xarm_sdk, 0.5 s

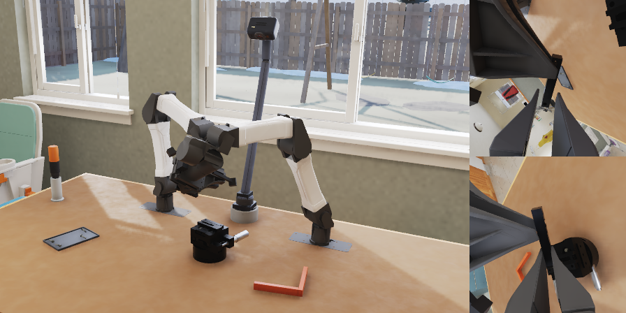R 303 -43 196, 72 25 -65, -30 -74 -60, 10. L 334 -49 215, -21 -81 -54, 72 24 -65, 24. Camera 1555 667 728, -87 -40 -28, -42 91 2
right.set_servo_cartesian([303.3, -42.6, 196.0, -137.2, -27.2, -44.8])
right.set_gripper_position(117)
left.set_servo_cartesian([333.6, -49.2, 215.2, -129.9, 32.6, 141.0])
left.set_gripper_position(269)

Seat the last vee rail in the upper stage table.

right.set_servo_cartesian([303.2, -42.5, 196.0, -137.2, -27.2, -44.8])
right.set_gripper_position(0)
left.set_servo_cartesian([333.5, -50.0, 212.2, -129.9, 32.6, 141.0])
